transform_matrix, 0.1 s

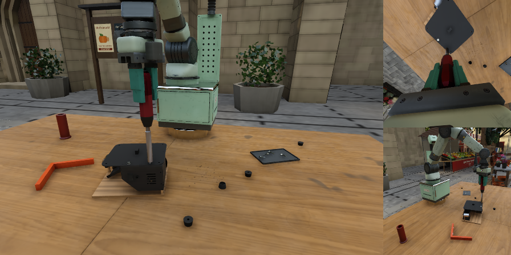R 496 19 270, 1 1 -100, -94 33 -1, 30. Camera 934 229 353, -92 -21 -32, -22 97 0
matrix: -0.328 -0.945 0.011 0.496 -0.945 0.328 0.011 0.019 -0.014 -0.007 -1.000 0.270; gripper: 0.030

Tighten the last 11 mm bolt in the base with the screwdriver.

matrix: -0.336 -0.942 0.003 0.495 -0.942 0.336 0.005 0.019 -0.006 -0.002 -1.000 0.266; gripper: 0.000
